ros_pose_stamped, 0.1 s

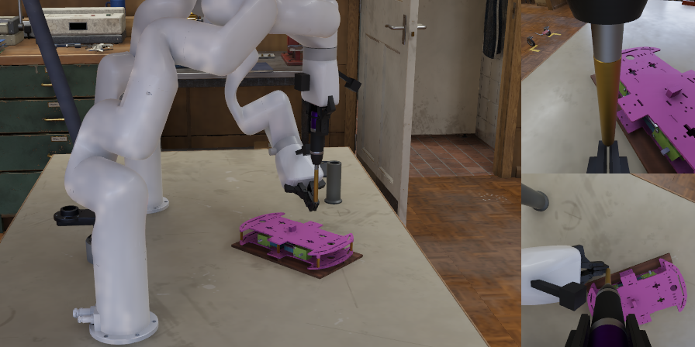R 481 99 274, -1 0 -100, 37 -93 -1, 31. L 473 125 77, 24 -80 -55, -96 -28 0, 2. Camera 208 -1636 709, 8 95 -30, 100 -8 0
right_pose: {position: {x: 0.4813, y: 0.0992, z: 0.2742}, orientation: {x: -0.982, y: -0.186, z: 0.005, w: 0.002}}
right_gripper: {position: 0.0315}
left_pose: {position: {x: 0.4726, y: 0.1254, z: 0.0768}, orientation: {x: 0.705, y: -0.526, z: 0.381, w: 0.285}}
left_gripper: {position: 0.0018}

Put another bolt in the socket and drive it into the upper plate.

right_pose: {position: {x: 0.4823, y: 0.0994, z: 0.2742}, orientation: {x: -1.000, y: 0.031, z: 0.004, w: 0.003}}
right_gripper: {position: 0.0191}
left_pose: {position: {x: 0.4723, y: 0.1255, z: 0.0774}, orientation: {x: 0.704, y: -0.526, z: 0.382, w: 0.285}}
left_gripper: {position: 0.0000}
